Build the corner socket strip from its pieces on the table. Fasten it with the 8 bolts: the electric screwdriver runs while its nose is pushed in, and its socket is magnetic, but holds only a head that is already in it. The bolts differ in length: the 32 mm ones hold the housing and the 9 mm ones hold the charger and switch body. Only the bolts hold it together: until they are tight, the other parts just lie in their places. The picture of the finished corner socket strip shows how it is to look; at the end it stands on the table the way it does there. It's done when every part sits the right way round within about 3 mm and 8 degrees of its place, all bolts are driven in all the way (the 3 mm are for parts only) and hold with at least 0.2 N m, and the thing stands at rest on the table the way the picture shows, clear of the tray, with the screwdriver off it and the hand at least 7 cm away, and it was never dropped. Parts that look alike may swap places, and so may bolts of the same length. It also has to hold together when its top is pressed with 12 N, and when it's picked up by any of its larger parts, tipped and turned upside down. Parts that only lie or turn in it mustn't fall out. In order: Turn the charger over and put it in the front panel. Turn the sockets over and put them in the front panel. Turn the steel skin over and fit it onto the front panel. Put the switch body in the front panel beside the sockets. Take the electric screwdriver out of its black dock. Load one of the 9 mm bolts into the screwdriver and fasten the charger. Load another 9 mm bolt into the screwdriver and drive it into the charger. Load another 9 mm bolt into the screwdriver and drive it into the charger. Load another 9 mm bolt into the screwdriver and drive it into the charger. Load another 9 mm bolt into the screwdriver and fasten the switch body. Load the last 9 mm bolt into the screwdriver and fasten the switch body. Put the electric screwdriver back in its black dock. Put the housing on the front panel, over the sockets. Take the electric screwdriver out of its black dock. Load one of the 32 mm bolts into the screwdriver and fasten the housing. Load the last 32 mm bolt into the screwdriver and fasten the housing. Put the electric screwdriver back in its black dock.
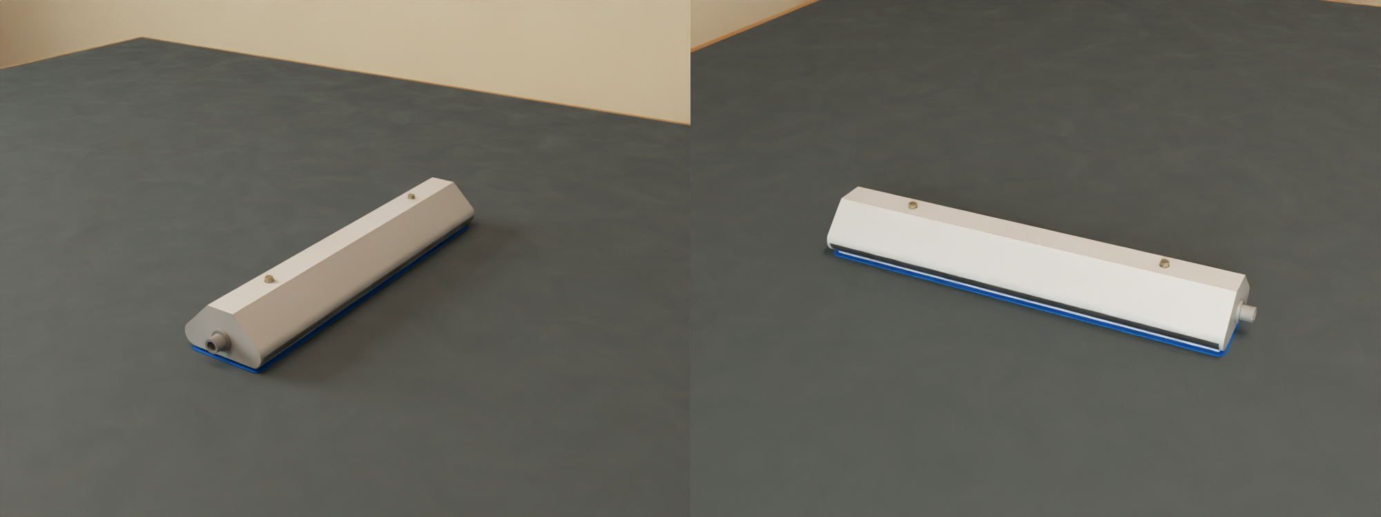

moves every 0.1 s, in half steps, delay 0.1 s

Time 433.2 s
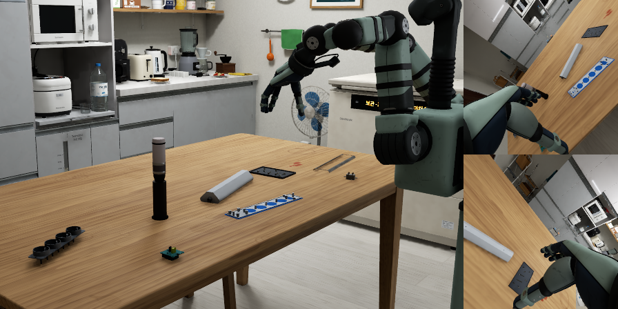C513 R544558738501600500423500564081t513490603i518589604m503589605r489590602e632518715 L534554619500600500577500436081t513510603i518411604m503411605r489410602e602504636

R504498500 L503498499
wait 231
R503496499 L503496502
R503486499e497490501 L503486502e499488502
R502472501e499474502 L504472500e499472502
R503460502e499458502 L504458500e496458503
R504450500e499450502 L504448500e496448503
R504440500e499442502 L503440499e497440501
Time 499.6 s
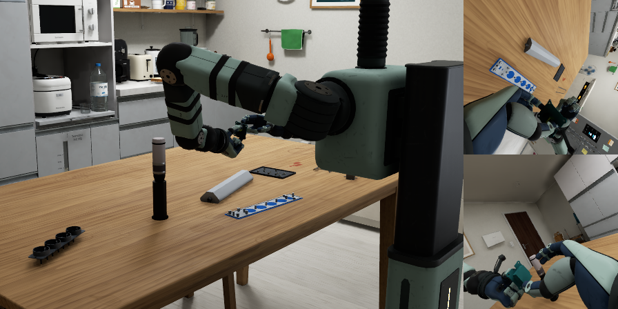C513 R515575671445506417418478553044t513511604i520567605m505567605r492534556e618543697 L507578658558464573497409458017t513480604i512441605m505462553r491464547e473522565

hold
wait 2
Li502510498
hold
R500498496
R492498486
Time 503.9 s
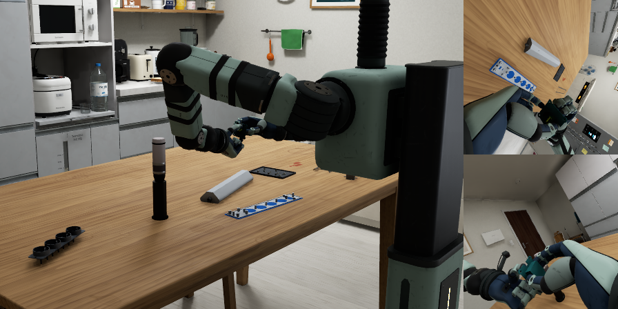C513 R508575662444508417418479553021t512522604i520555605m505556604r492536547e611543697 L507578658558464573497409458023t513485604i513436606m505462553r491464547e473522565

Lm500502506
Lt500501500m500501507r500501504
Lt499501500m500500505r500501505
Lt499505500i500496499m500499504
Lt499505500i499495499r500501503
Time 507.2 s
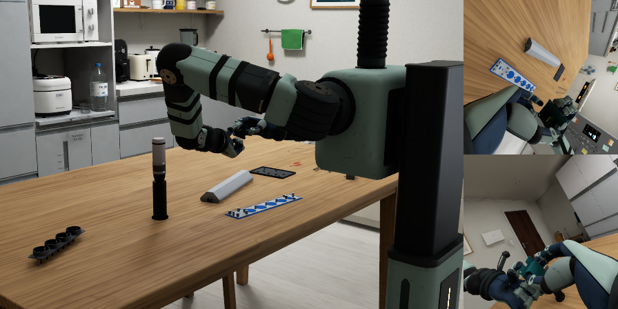C513 R508575662444508417418479553021t512522604i520555605m505556605r492536547e611543697 L507578658558464573497409458033t512491604i513430606m505463562r491466556e473522565

R501502498504500497500 L487496479
R502504497505502496500 L475494459496502503500
R502508497507502495500m499495498e505500498 L463490440494506503500
R500510496510502494500 L452486427493508505500e499468444
R501512498512504491500 L444484420493508508500
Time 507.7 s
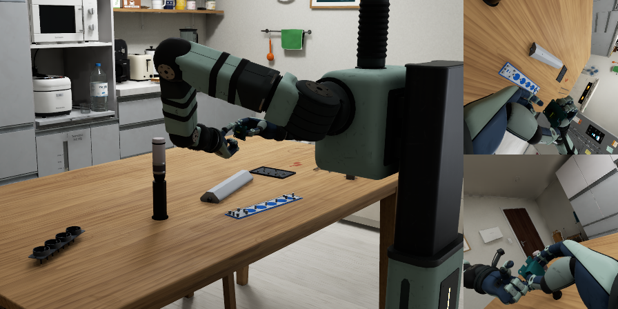C513 R508576662444511418418479553021t512522604i520555606m505556605r492536547e612542697 L503577652559467574498408461033t512491604i513430606m505463562r491466556e472518558

R501514498515506490500 L441482417493508508500
R501520498515506490500t502510497 L441486414492508507500
R499518497516504488500 L440486416493508508500
R499518497516504488500 L441486417493508508500
R501518498516504488500t501510498m500496499 L443486418493508508500
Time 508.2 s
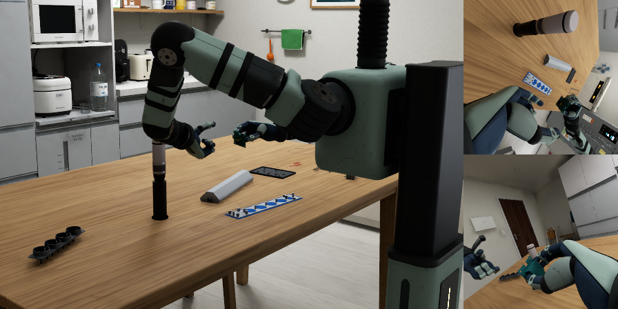C513 R508582662442527423418480554021t513522604i520556606m504555604r492536547e612539697 L486573629566477571502405468033t512491604i513430606m505463562r491466556e473510540

R501518498516506488500 L445486414492508507500
R500518500516506488500 L443486413492508509500
R501518498516506488500 L443484413492508509500
R503518499516504488500e496492500 L443486418492510509500
R503520499514504487500 L446486424491512511500
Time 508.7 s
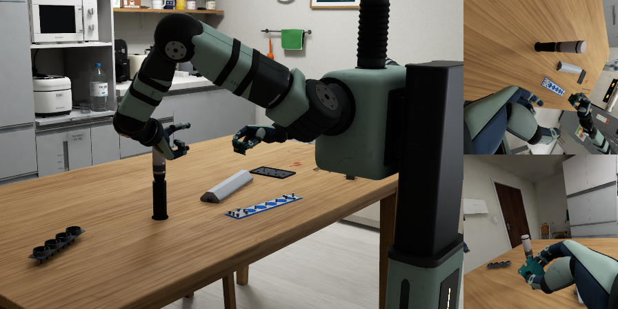C513 R508587662442544431419480555021t513522604i520556606m505555605r492536547e611535697 L471570606572487568507404474033t512491604i513430606m505463562r491466556e477507526

R500520500514506487500 L453486437488514514500
R498518499515506485500t500510497 L470488460485518519500
R501516498515506485500 L482492483483522522500
R503518499514506487500 L490494497484522525500
R502520501516504488500t501509498 L494494503484522528500
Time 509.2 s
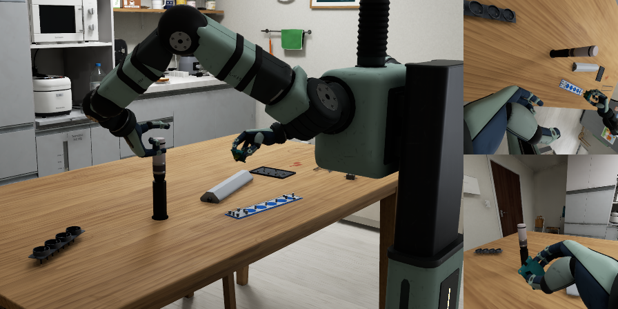C513 R507593662446560441419483557021t513522604i520556606m505556605r492536547e609531697 L460568591582506557518403484033t512491604i513430606m505463562r491466556e479503526

R501520498514504487500 L495494504484522528500
R499520497515506485500 L496494503487522527500
R499520497515506485500 L496494500487522527500
R499520497514506487500 L496494500489522528500
R501520498514506487500 L496494503491520529500
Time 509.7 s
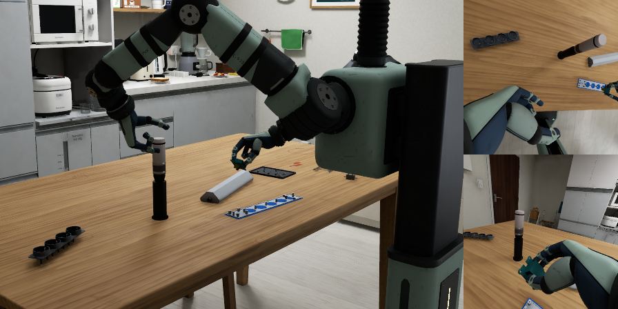C513 R507599663451573452420485558021t513522604i520556606m505556605r492536547e602527696 L458568591587534537539408492033t512491604i513430606m505463562r491466556e484493541

R501520498515504485500 L498496503491520529500
R501518498513504485500 L496496503492522530500
R499518497512506486500m500495498 L497496501492522530500
R499520497514506487500 L498496499494522531500e543486558
R499520497515506485500 L498496499494522531500
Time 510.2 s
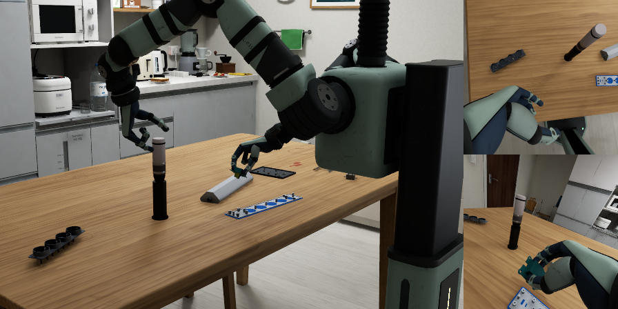C513 R507605663459584464421488560021t513522604i520555606m505555605r492536547e593523693 L456568592579559517561421489033t512491604i513430606m505463562r491466556e493486556

R499520497513506485500 L499494502497522530500
R498518499513504485500m500496498 L497494501498520531500
R498520499513504485500 L498498499498520531500
R498520499513506485500 L498498499499522530500
R499522497513506485500 L498496499501522531500
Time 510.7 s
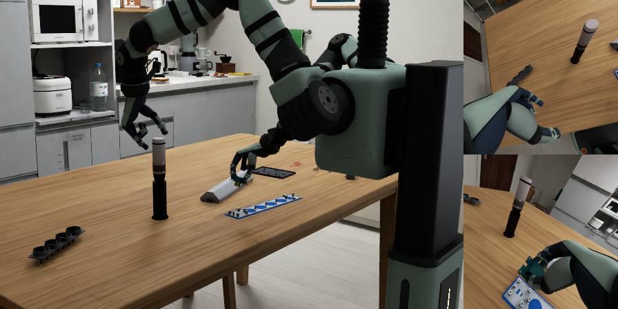C513 R507611663470592476423491563021t513522604i520555606m505555604r492536547e581519688 L455568591561579501577441478033t512491604i513430606m505463562r491466556e506482569

R499520497513506485500 L498496499503522531500
R498520499513506485500 L498496499504522530500
R498520499512506484500 L499496497506522531500
R497520498511504485500 L499498497507520529500
R497518498511504485500 L501498498507520529500
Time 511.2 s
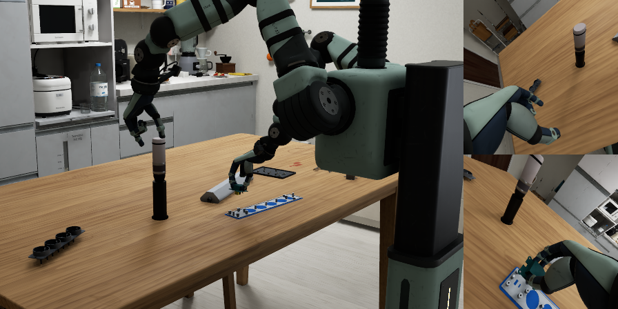C513 R506617664481597488425494566021t513522604i520555606m505555604r492536547e568518680 L453567591539592493584461461033t512491604i513430606m505463562r491466556e517481576

R497518501511504485500 L501496498508522530500
R497516501510504487500 L501498498511522529500
R498514499508504491500 L499498497510520526500
R501512498507504492500 L499498497511516522500
R503512499505502496500 L499500497508512518500
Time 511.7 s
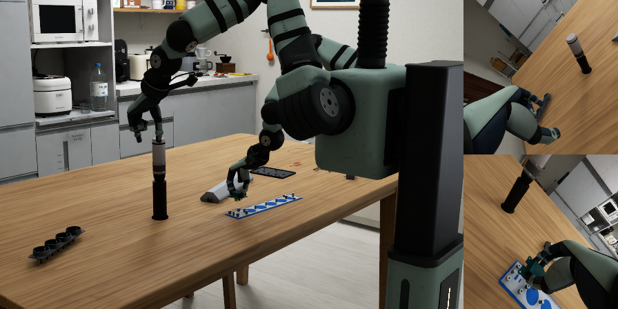C513 R506623664494600497427498568021t513522604i520555606m505555604r492536547e558520673 L452567591509599496581490442033t512491604i513430606m505463562r491466556e523479577

R503512499 L499500497505510512500
R502508501i499495498
L503498499502502501500
hold
hold
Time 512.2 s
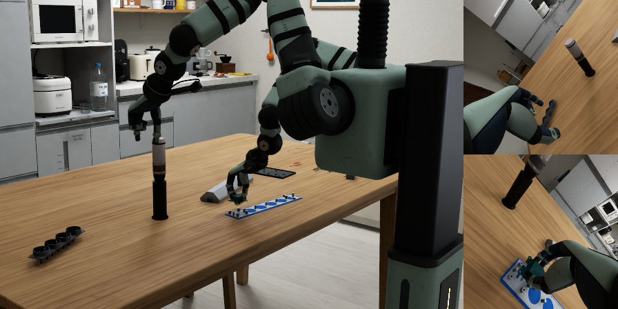C513 R506625664496600499427498569021t513522604i520555605m505555604r492536547e556522671 L451567591500600500577500436033t512491604i513430606m505463562r491466556e523479575

hold
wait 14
R503504499501500498500
R503508499
R503512499501500498500
R503512499
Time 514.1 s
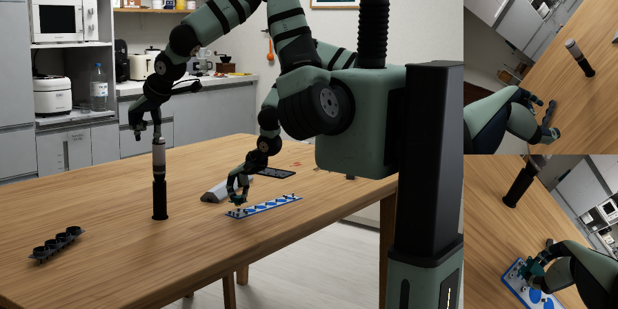C513 R506626664497600500427498569021t513522604i520555605m505555604r492536547e556523671 L451567591500600500577500436033t512491604i513430606m505463562r491466556e523479575

R503510499
R501510498
R501510498501502498500
R503510499
R503510499500500500500t500510497
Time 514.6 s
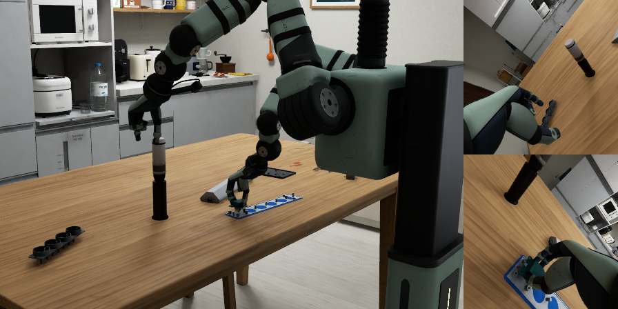C513 R506630664498600500428499569021t513522604i520555605m505555604r492536547e554525670 L451567591500600500577500436033t512491604i513430606m505463562r491466556e523479575

R503510499
R502508501
R503504499t501510498
hold
hold
